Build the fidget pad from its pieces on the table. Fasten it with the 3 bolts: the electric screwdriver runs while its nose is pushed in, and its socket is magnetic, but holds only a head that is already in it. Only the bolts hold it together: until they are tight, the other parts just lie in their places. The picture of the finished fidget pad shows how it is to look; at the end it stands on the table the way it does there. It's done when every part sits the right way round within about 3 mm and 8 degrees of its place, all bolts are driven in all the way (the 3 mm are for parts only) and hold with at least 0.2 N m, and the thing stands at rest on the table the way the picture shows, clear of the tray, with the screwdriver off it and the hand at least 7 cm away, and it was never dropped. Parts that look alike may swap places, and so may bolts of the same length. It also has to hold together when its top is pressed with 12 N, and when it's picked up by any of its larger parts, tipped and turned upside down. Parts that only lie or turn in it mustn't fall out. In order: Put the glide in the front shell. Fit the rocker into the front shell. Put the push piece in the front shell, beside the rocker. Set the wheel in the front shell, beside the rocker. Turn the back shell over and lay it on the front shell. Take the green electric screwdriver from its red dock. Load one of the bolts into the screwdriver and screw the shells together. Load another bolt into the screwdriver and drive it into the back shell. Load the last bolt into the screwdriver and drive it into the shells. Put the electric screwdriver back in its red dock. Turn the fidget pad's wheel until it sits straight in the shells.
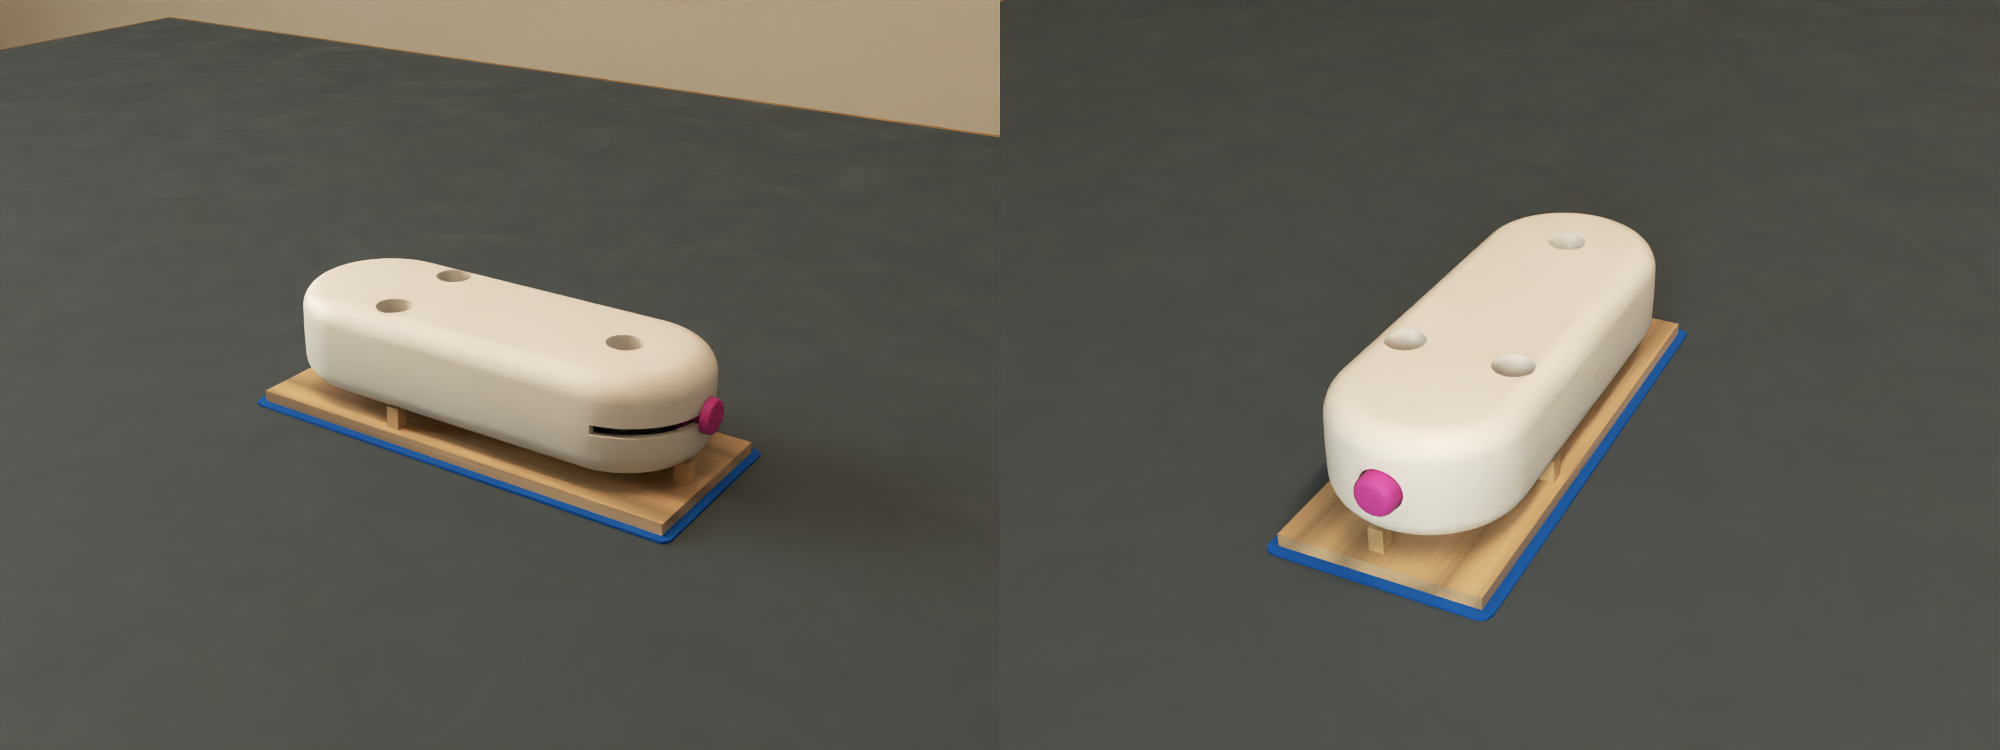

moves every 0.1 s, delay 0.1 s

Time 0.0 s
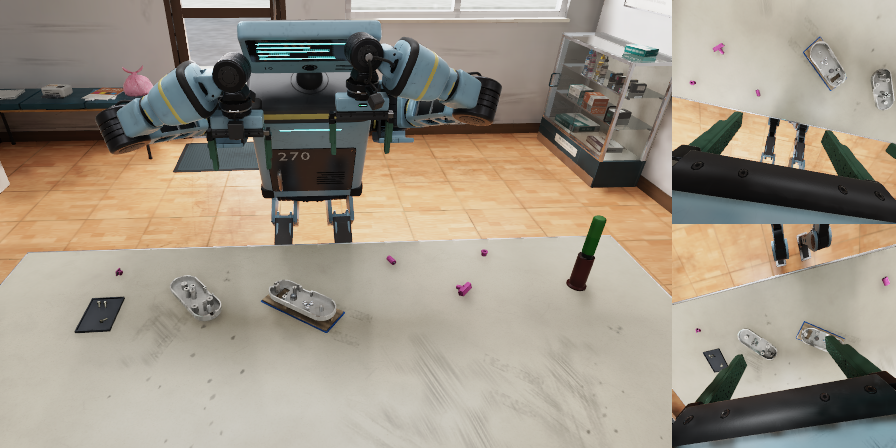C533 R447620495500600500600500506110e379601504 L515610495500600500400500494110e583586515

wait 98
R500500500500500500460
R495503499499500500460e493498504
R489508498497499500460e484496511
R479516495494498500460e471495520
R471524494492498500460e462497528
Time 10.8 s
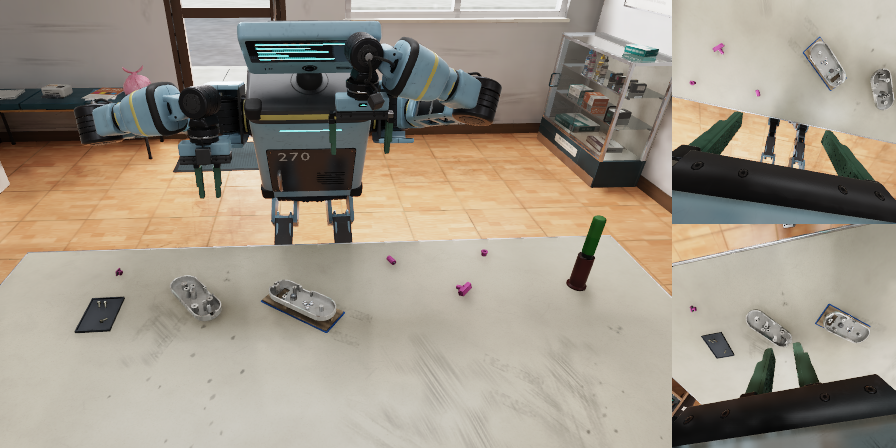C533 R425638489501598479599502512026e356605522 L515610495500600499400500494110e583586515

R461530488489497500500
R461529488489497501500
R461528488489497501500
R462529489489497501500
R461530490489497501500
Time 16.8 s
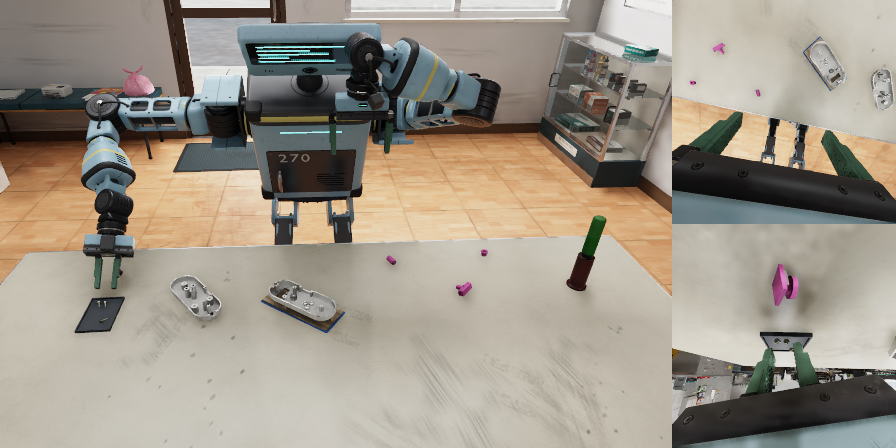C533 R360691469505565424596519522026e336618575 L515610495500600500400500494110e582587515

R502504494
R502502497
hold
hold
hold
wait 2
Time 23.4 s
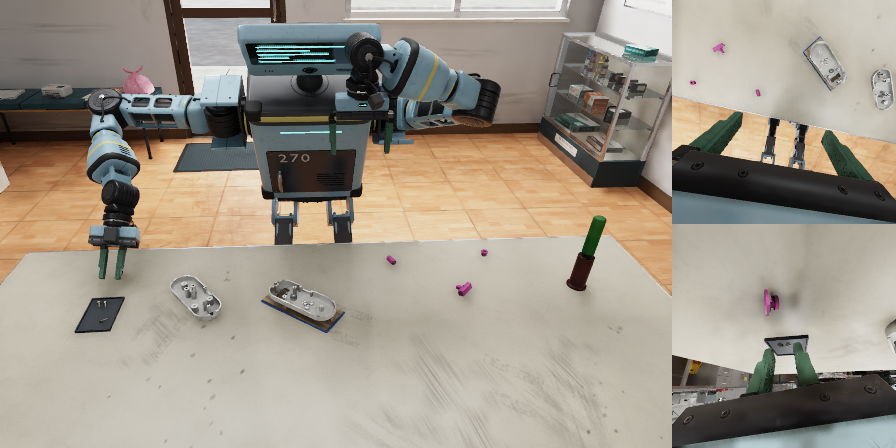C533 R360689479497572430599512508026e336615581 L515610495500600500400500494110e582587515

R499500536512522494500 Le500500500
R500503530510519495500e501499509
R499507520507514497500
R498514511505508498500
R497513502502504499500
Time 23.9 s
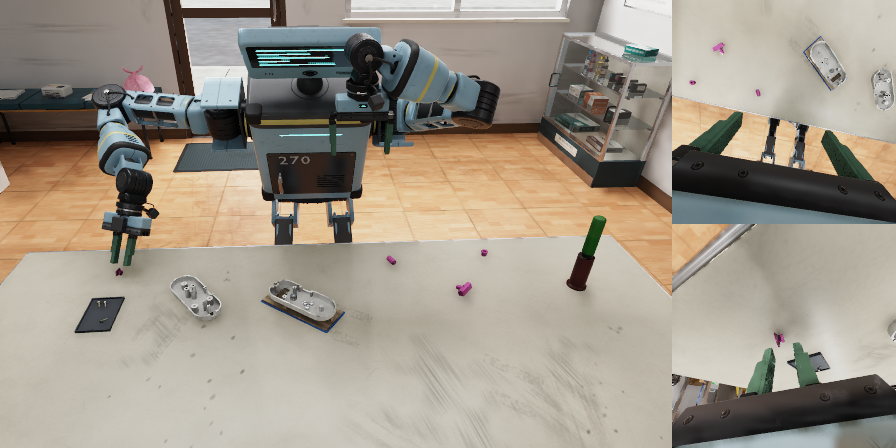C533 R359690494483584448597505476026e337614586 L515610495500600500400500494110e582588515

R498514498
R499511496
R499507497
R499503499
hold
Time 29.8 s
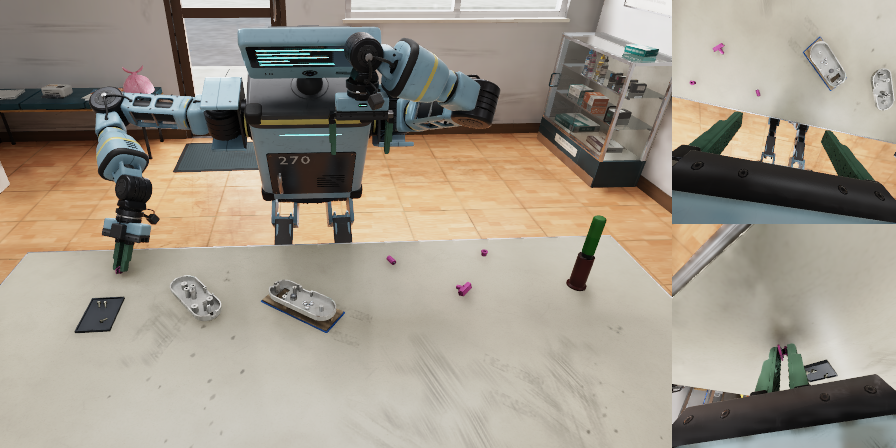C533 R359694493483585450596504474011e336615583 L515610495500600500400500494110e582588515

R538485503513503487500
R548489503517505484500
R553493502519506483500
R554495501521507483500
R553495502522507483500
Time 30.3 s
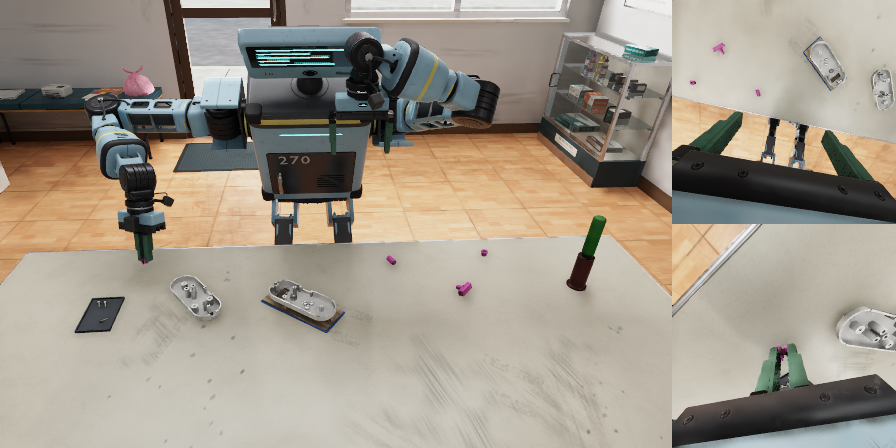C533 R380687494502596473593488466011e336618572 L515610495500600500400500494110e582588515

R552495503522507484500
R552496503522507485500
R554497503523507486500e515511454
R556499503524506487500
R555502503524506488500
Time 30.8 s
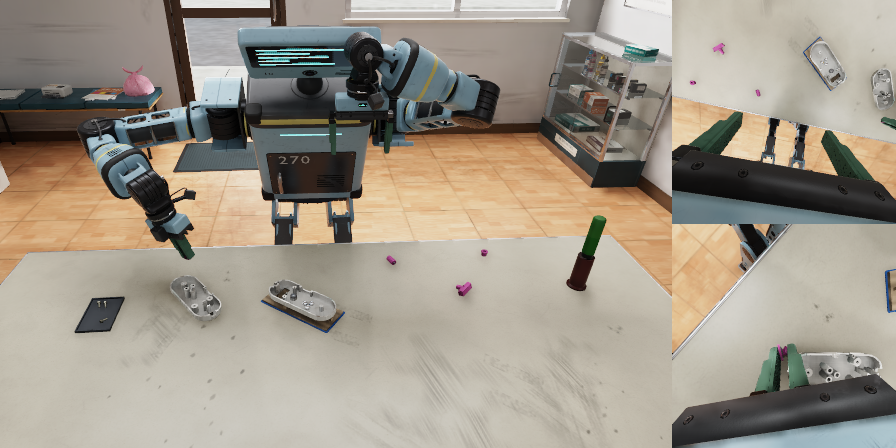C533 R408684496529595512583481447011e341625547 L515610495500600500400500494110e582587515

R554506504525506488500e524518459
R552506503524505489500
R550507503524504490500
R547510504523504492500
R542512503521504493500e529523474
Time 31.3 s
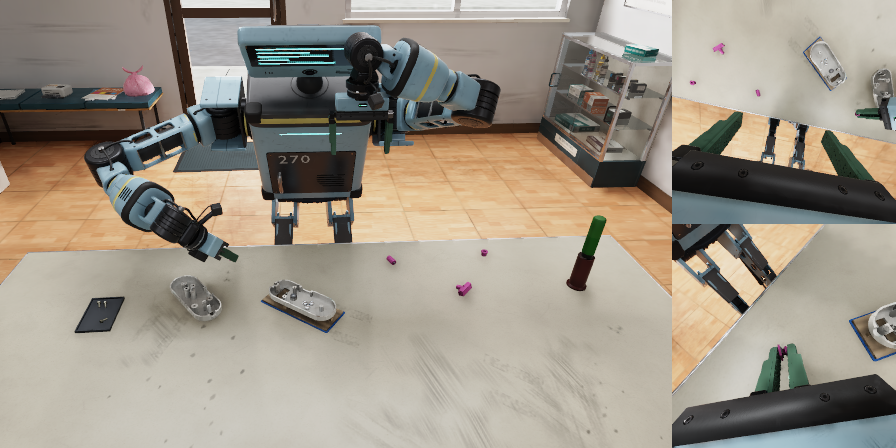C533 R437687497550573547574493433011e355635525 L515610495500600500400500494110e582587515

R533513502516502494500
R520513501510501496500
R509511500505501499500
R503509500
R500505499
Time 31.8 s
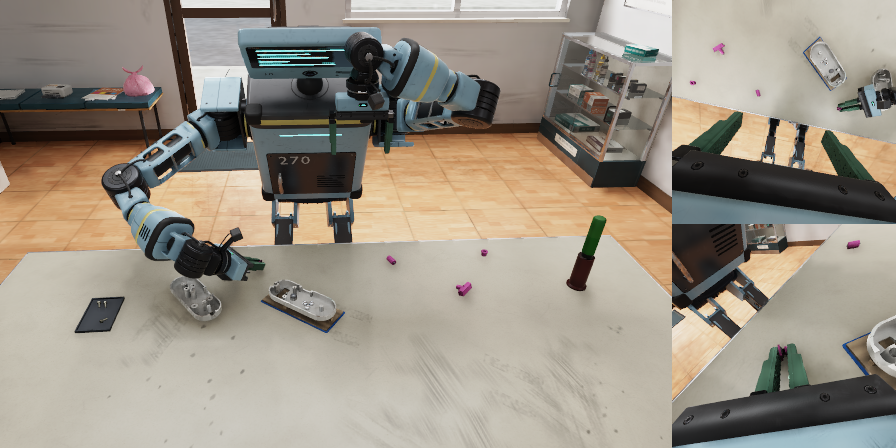C533 R452693498557554562571505430011e366645516 L515610495500600500400500494110e582588515

hold
hold
hold
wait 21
R500501500
R500502500
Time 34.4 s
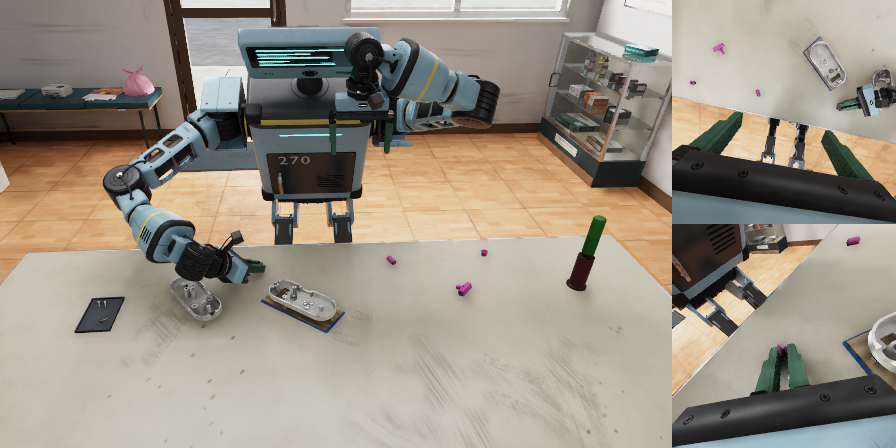C533 R452694498557554562571505430011e366645516 L515610495500600500400500494110e582588515

R500503500
R500503500
R500503500
R499502499
hold
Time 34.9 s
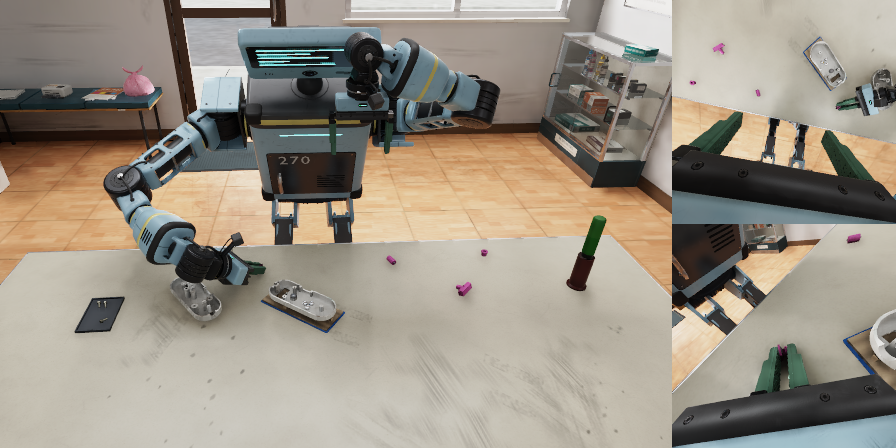C533 R452696498557554562571505430011e367646516 L515610495500600500400500494110e582588515

R500500500
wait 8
R500500500500500500514
R500500500500500500512
hold
hold
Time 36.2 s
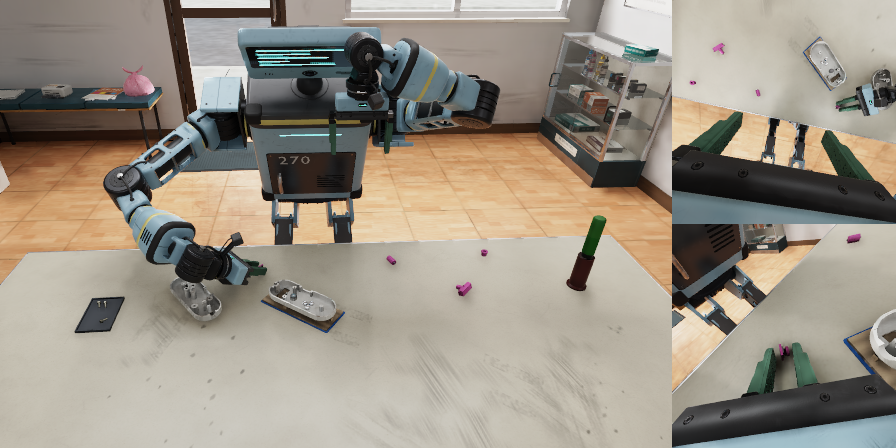C533 R451696498557554562571505430023e367646516 L515610495500600500400500494110e582588515

hold
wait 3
R500498500
R500494500
R500489500
R500484500
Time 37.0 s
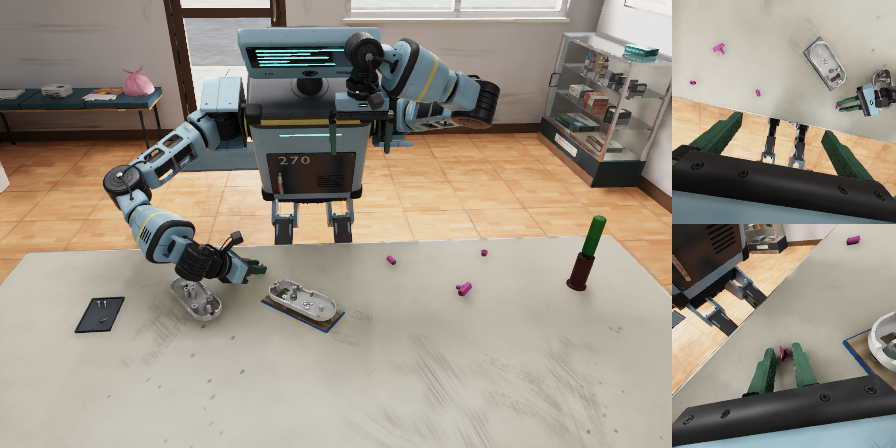C533 R452694498557554562571505430023e366646516 L515610495500600500400500494110e582588515

R500482500
R500485500
R500490500
hold
hold
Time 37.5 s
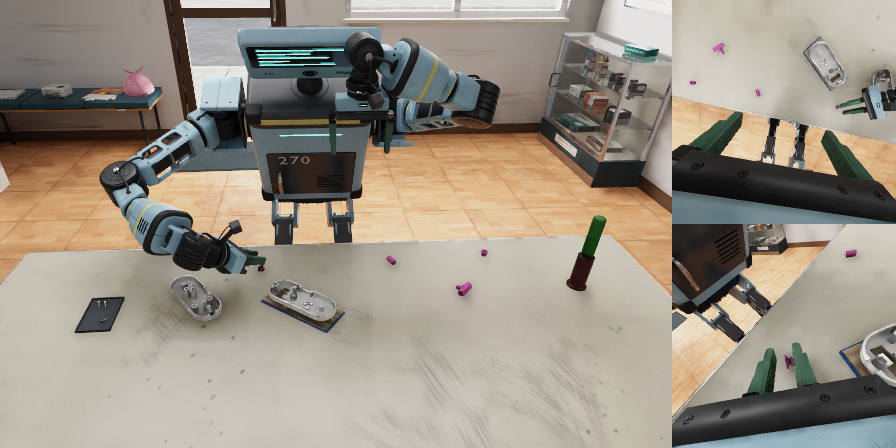C533 R452687498557554562571505430023e365643516 L515610495500600500400500494110e582588515

hold
hold
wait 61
R501500500497499502500
R501501500494499506500
R501501501490498511500
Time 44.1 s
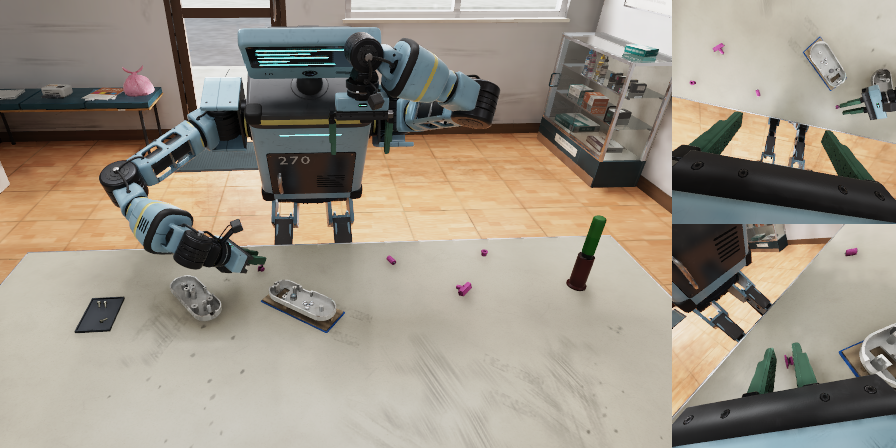C533 R452687498555557561571505430023e365642516 L515610495500600500400500494110e582588515

R501502501486497515500
R502502501483496517500
R501502501482495519500
R500501500481495519500e512478485
R500501499481495519500
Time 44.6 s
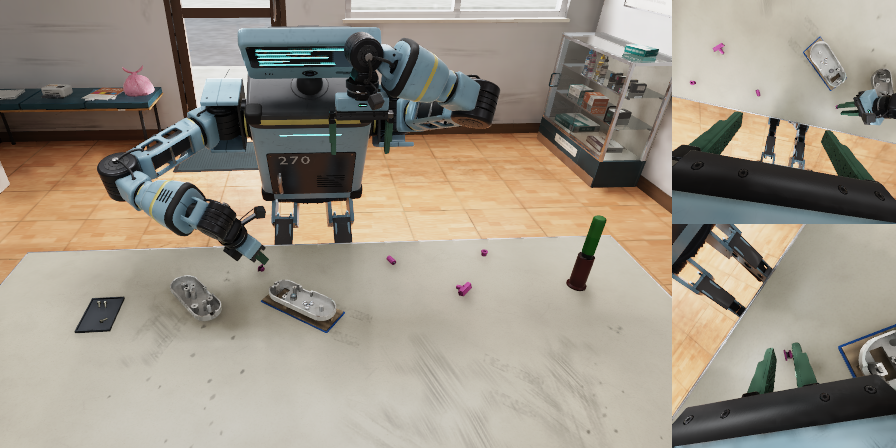C533 R452688498530585544574508434023e367635512 L515610495500600500400500494110e582588515

R500500499482495520500
R500499499482496519500
R500502499484496517500
R500506500487496514500
R500512501492498509500
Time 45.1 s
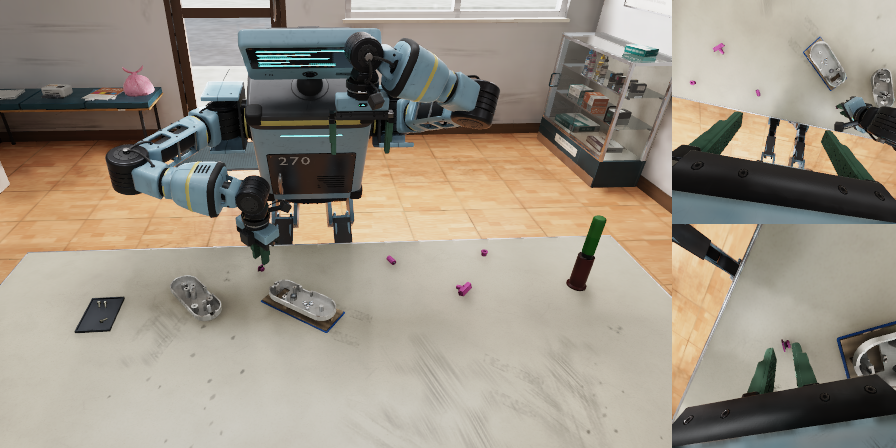C533 R452689498496599515576513437023e377625503 L515610495500600500400500494110e582588515

R499515501496499505500
R498515501
R499512500
R499509500
R499506500
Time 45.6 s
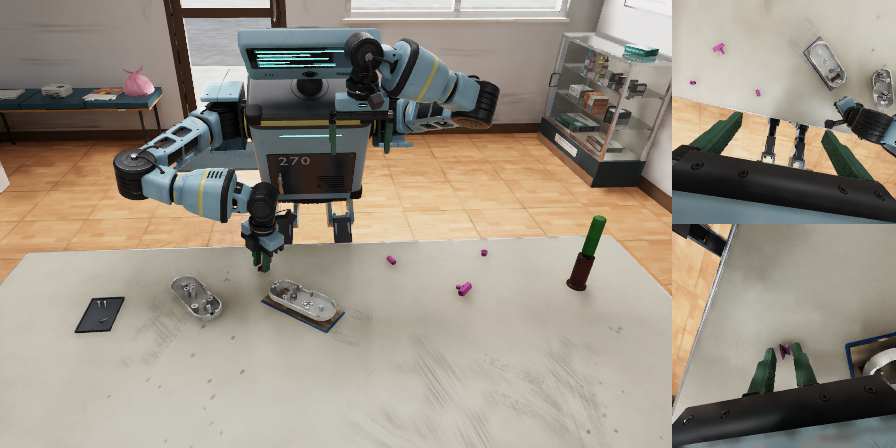C533 R452696498489599509576515437023e382628501 L515610495500600500400500494110e582588515

hold
hold
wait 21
R501501500
R501502500499500500477
hold
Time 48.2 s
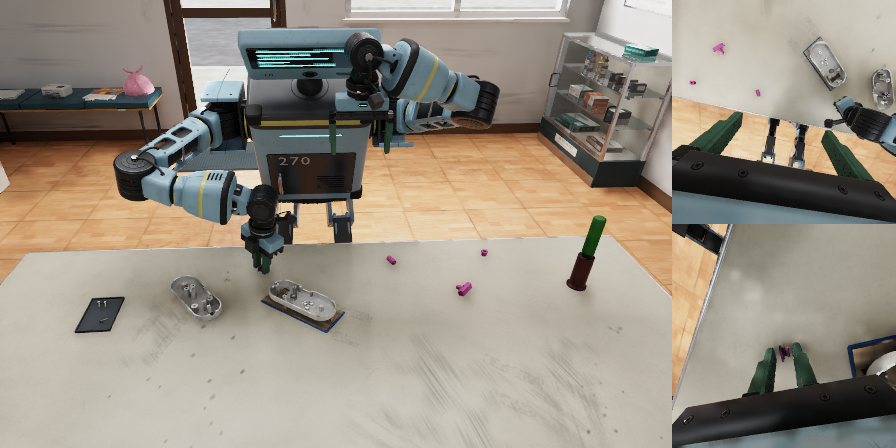C533 R452697498489599509576514437023e382629501 L515610495500600500400500494110e582588515

hold
hold
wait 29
R500497500
R500493500
R501486499
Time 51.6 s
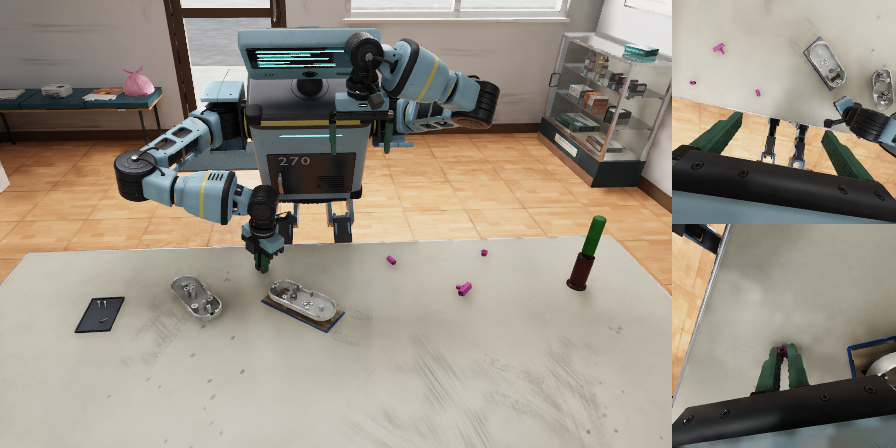C533 R452697498489599508576514437011e382629501 L515610495500600500400500494110e582588515

R504481497
R509477492499499501500e509484495
R514475486497499501500
R522476478495498500500
R528479473495497500500
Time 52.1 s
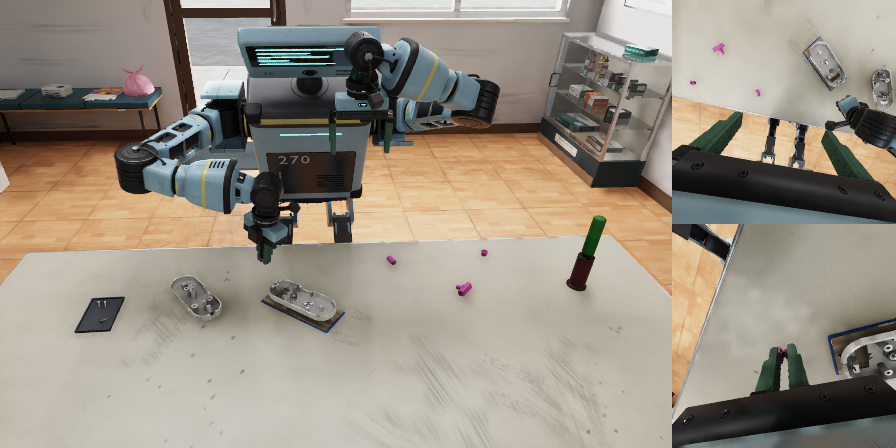C533 R455686494488599506577513437011e385622499 L515610495500600499400500494110e582587515

R533482470494497501500
R535487469494497501500
R535490467494497500500
R535491465493497500500
R534493464493497500500
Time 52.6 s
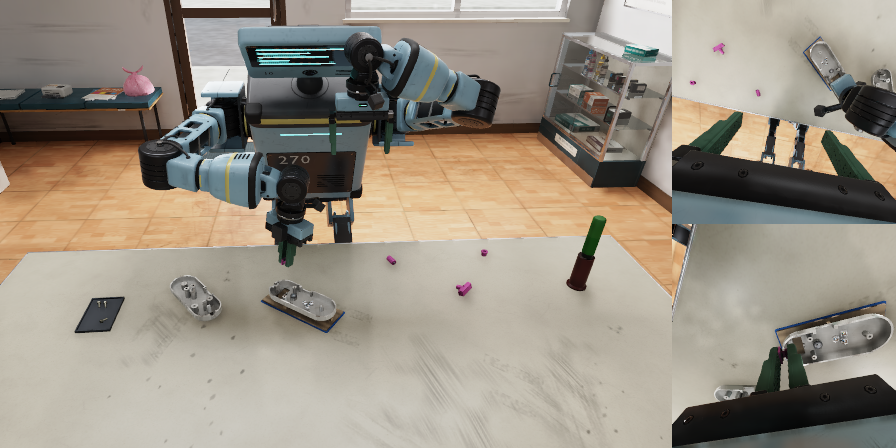C533 R472678478487599496580508441011e403617493 L515610495500600500400500494110e582588515

R533496465493497501500
R533501465493497501500
R533505466493497500500
R531509469493497500500
R529512472493497501500
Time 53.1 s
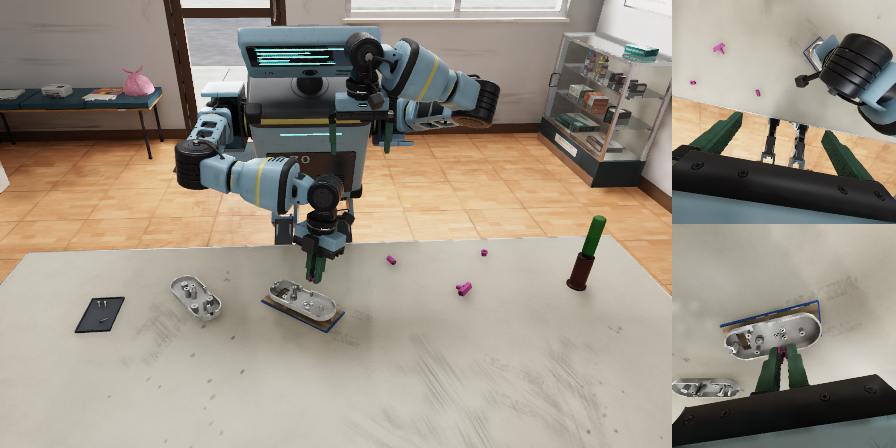C533 R490677460486598484583502444011e424617492 L515610495500600500400500494110e582588515

R522515478495497501500
R514517484497498500500
R507518491
R502516496
R500512500499500500500
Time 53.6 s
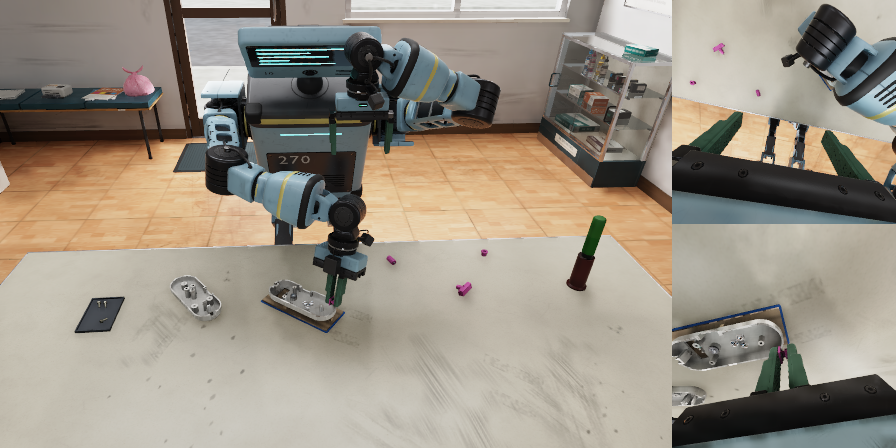C533 R500684449486596476585500447011e438621494 L515610495500600500400500494110e582588515

R499508501
hold
hold
R500500500
hold
hold
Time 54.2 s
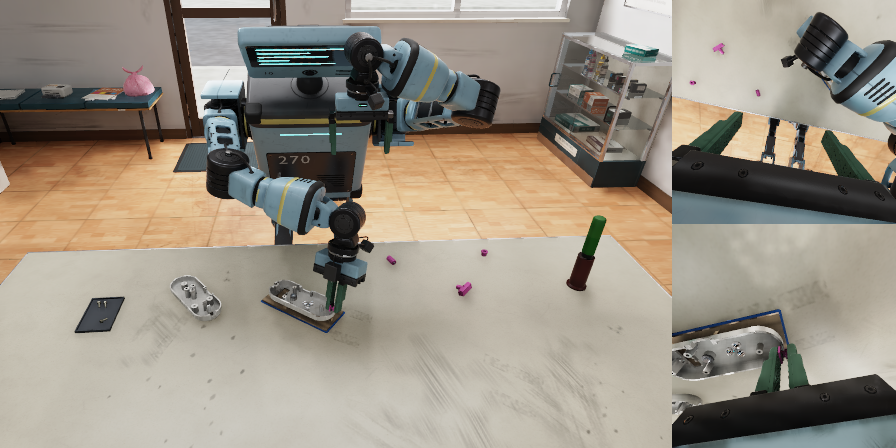C533 R500688449486596475585499447011e438623494 L515610495500600500400500494110e582588515

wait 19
R500501501
R499503502500499500500
R499505502
R499505501
R500504500
hold
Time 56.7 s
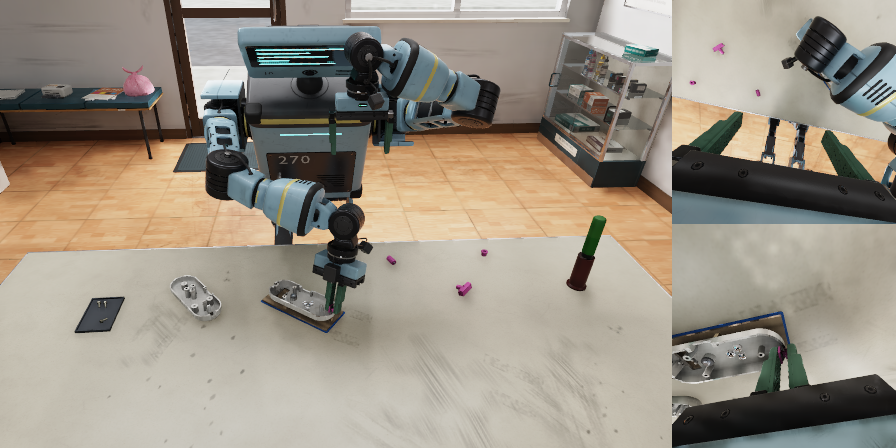C533 R500690450486596475585499448011e437624494 L515610495500600500400500494110e582588515

R501501499
hold
R501501499503500499500
R502502500507500496500
R501502500510500493500
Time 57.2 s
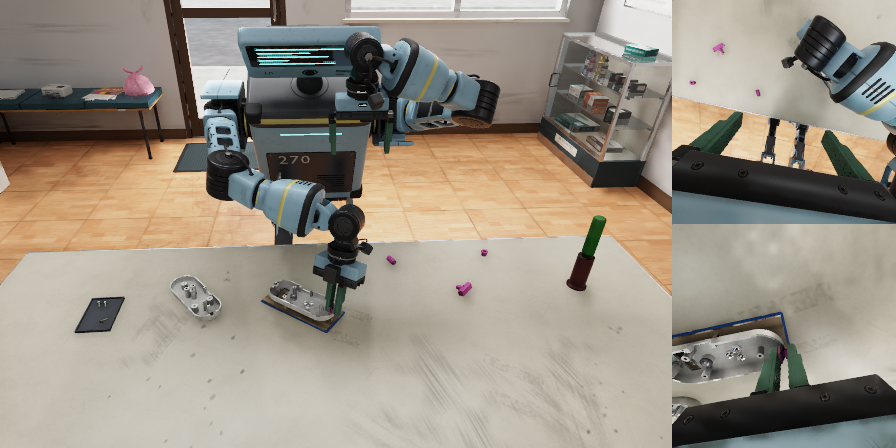C533 R500690450486596477585500448011e438624494 L515610495500600500400500494110e582588515

R500502500512500492500
R500502500512500492500
R500503501511500493500
R500502500508500494500
R500501500504500497500
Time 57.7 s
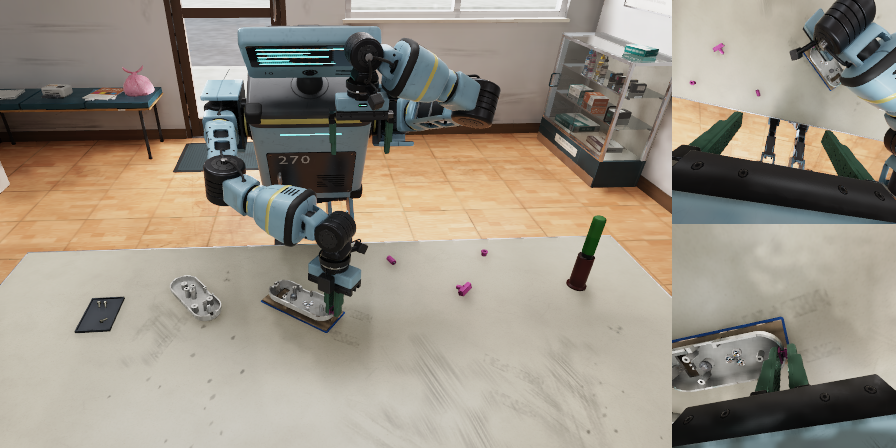C533 R500691450499600497585499448011e436628494 L515610495500600500400500494110e582588515

hold
hold
hold
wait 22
R500501500500500500514
R500501500500500500504
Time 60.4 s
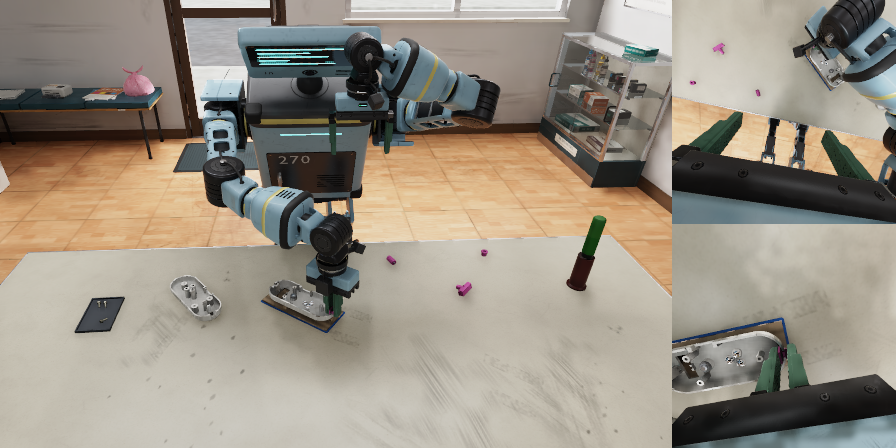C533 R500691450502600500585499448011e436629494 L515610495500600500400500494110e582588515

R500501500
hold
hold
hold
R500500500
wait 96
R500500500500500500506
hold
hold
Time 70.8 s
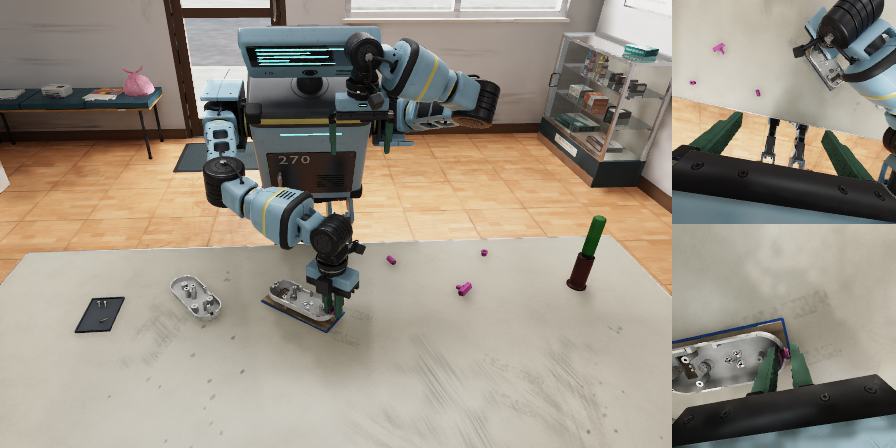C533 R500691450502600500585499448021e436629494 L515610495500600500400500494110e582588515

hold
R500499500
R500498500
R500494500 L502502500
R500489500 L505507499499498499500e506496506
R501483500 L512515498497496497460e513491513
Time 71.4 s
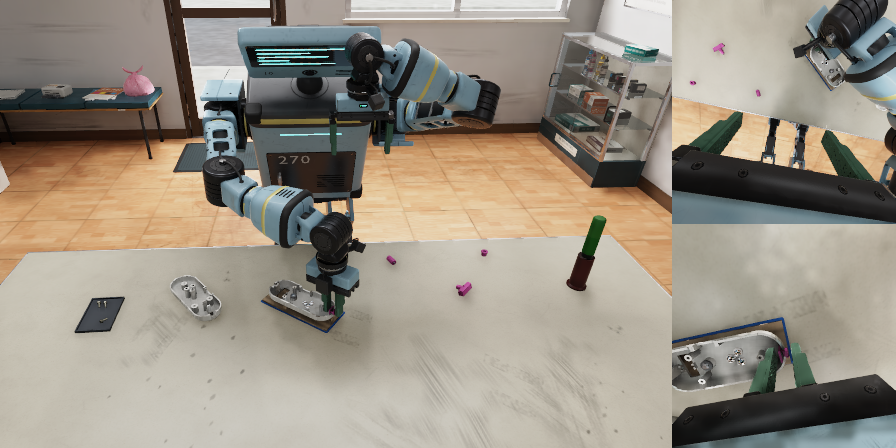C533 R500690450502600500585498448021e436628494 L515611495500600499400500493110e582588515

R500479500 L520524497494494495460e520493516
R500479500 L526532495493492494460
R500486500 L529537493492490494460e522511511
R501492500501500500500 L531539492491490494460
L533536493490490493460
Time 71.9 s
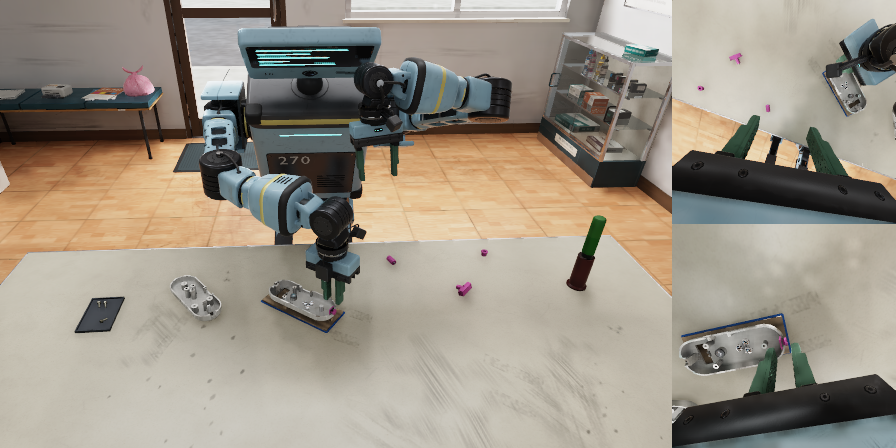C533 R500681450502600500585499448021e435624493 L528626492511599488403508479059e592588521

L533534494490490494500
L532536494491490494500
L531537494490490494500
L529539495490491495500e517517511
L529539495489491495500
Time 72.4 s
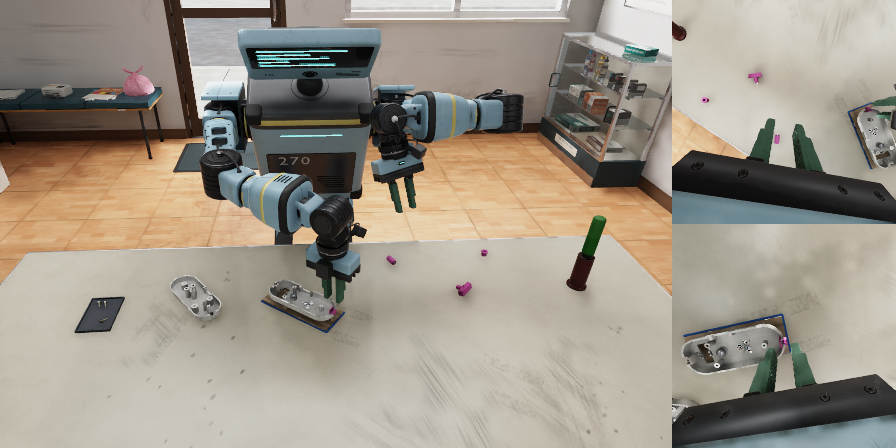C533 R501680450502600501585499448021e435623493 L545646489525593474410513459026e603598527

L530540493489491495500
L531539493489491495500
L532537493489492496500
L532536494488492496500e514520514
Re500496500 L531536495488492496500
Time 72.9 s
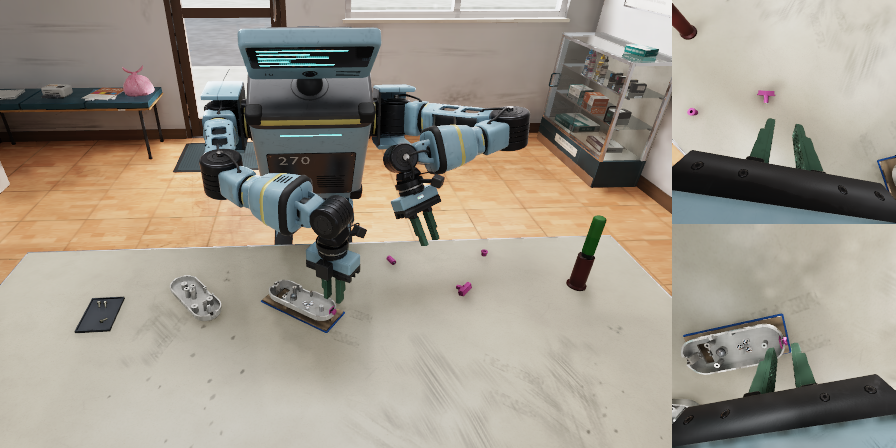C533 R501680450502600501585499448021e435623493 L562667485538584461419510443026e612609533

L529535495488492497500
L529535495488493497500
L524531496490494497500
L517522497493495498500
L509513498495497499500
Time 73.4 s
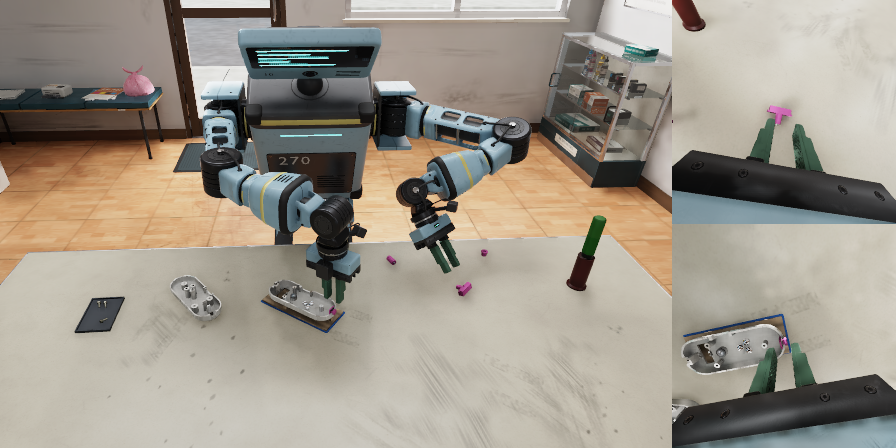C533 R501680450502600501585499448021e435622493 L576685482548572451427501431026e616620539

hold
hold
L500500500
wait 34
L500501499
L501503498
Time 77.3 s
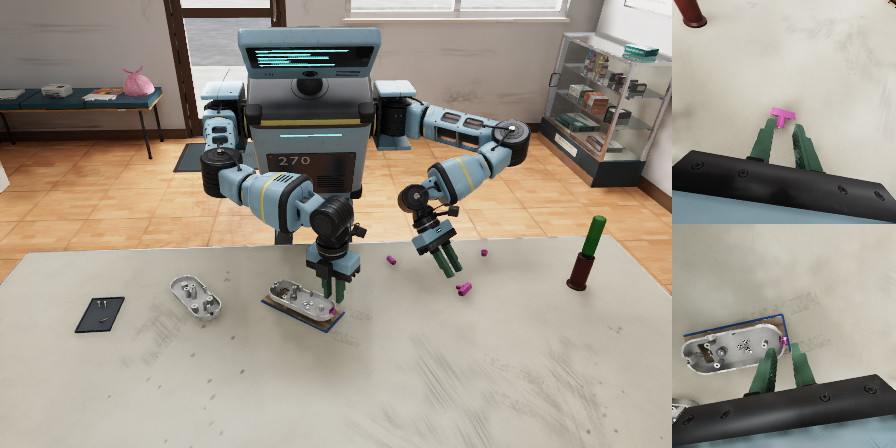C533 R501680450502600501585499448021e435622493 L578687482549571449429499430026e617622540

L503506497500501500500
L505511496
L506513495
L505514496501500500500
L504512497
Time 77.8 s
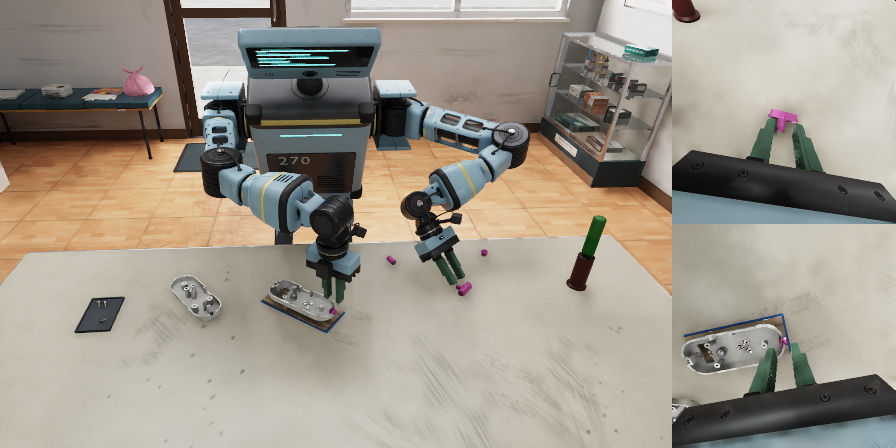C533 R501680450502600501585499448021e435622493 L580692480549571449428500431026e617624540

L503508498
L501505499
hold
hold
hold
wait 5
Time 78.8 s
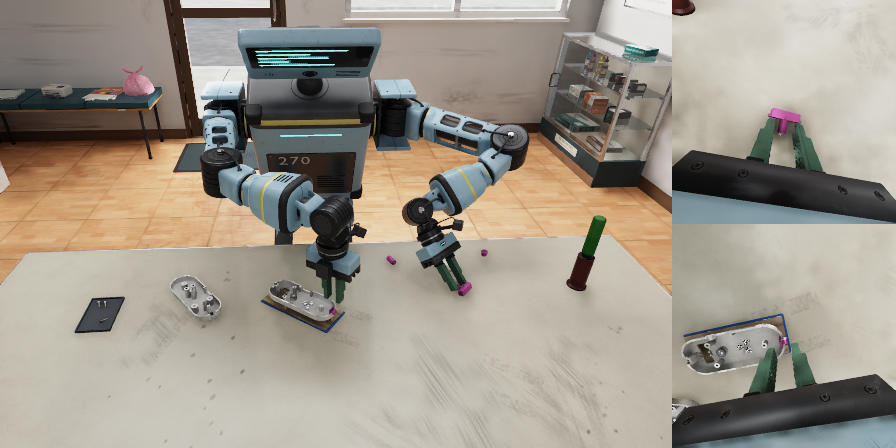C533 R501680450502600501585499448021e435622493 L581695479549571449428500431026e617626540

hold
hold
hold
hold
hold
hold
hold
hold
hold
hold
hold
hold
hold
L501500500
L501500501499500499474
L501500501
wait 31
R498499500 L500499500
